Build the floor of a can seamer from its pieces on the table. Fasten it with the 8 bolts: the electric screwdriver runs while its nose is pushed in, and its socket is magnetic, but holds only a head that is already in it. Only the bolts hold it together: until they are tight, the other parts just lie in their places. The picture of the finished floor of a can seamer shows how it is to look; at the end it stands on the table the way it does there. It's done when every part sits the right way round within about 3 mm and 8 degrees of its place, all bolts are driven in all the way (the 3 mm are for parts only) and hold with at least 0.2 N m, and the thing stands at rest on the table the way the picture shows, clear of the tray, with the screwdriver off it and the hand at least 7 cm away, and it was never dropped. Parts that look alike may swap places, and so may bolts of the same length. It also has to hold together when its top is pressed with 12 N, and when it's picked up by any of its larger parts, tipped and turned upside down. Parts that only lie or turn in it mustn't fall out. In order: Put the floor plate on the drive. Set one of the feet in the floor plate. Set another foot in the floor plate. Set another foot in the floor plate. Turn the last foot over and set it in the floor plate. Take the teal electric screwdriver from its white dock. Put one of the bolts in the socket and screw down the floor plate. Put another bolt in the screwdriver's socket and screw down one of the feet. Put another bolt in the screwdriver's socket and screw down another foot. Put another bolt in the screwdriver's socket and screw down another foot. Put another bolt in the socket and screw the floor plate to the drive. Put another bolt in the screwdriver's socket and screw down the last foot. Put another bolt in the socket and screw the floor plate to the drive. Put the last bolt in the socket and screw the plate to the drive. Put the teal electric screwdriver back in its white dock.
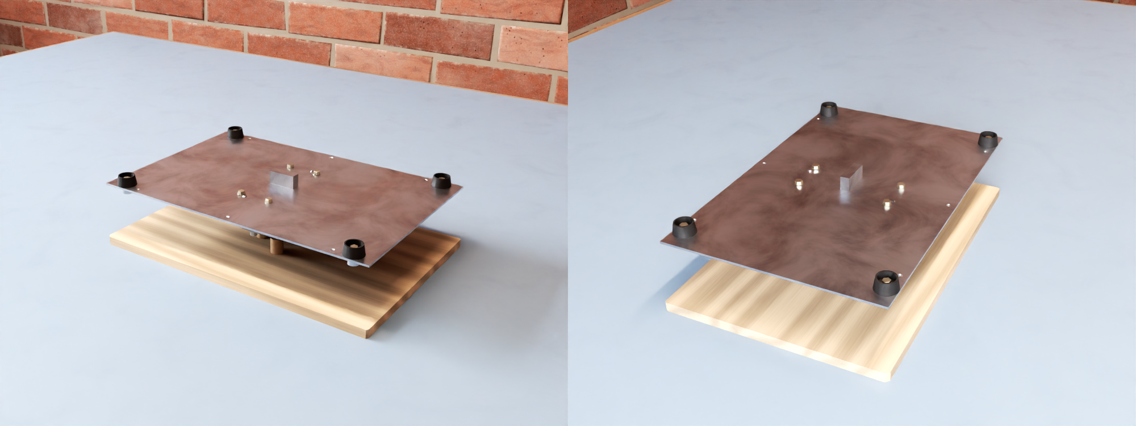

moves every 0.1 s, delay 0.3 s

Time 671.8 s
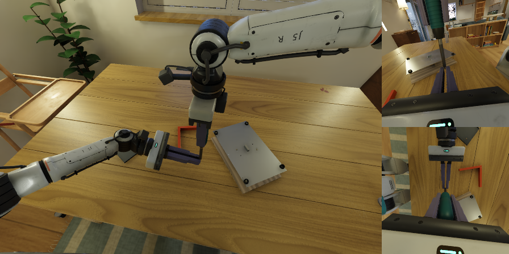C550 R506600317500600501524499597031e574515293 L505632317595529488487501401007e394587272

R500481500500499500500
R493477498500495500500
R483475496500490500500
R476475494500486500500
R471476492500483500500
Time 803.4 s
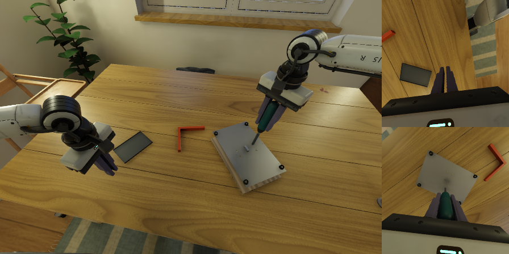C550 R561607340499600500438499579031e607529280 L431630305500600500470500405007e370545266

R536483481
R543490477e527498469
R545493477
R544495478
R544495479499500499500
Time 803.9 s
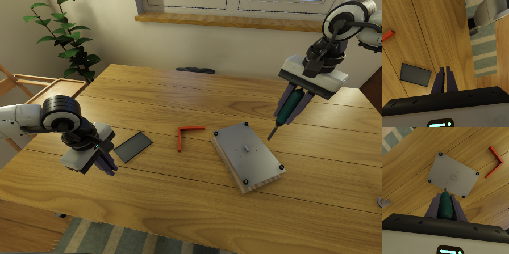C550 R575595333499600501438498579031e617525269 L431630305500600500470500405007e370545266

R544494479
R544494479
R544494478
R545494478
R545495479e510506470
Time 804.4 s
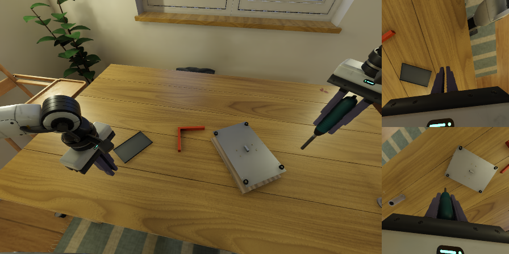C550 R597593322499600500438499579031e626528254 L431630305500600500470500405007e370545266

R545495479
R545495478
R546495477
R546494478
R545494478
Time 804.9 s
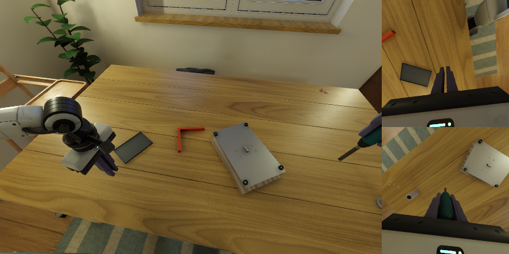C550 R621591310499600500438499579031e633534237 L431631305500600500470500405007e370545266

R546494477
R546494477
R545493477
R543493478
R539497481
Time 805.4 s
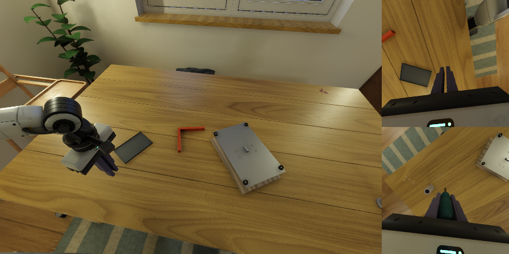C550 R647588298499600500438499579031e634539226 L431631305500600500470500405007e370545266

R533503483
R522512489
R510516495
R502511499
hold
